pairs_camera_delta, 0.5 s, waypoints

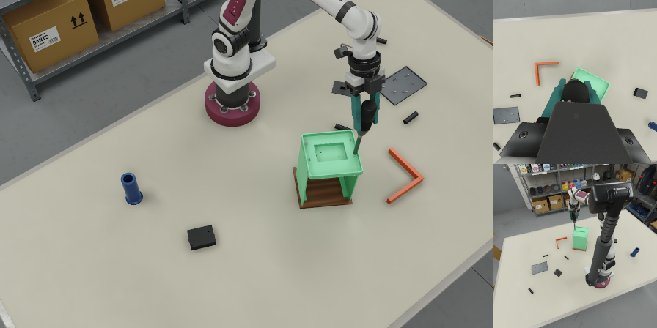R 279 -99 1307, 15 77 62, -89 38 -26, 36. Camera 2135, 0 -54 -84

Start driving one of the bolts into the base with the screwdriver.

position x=+0 y=+1 z=+2 grip=-36
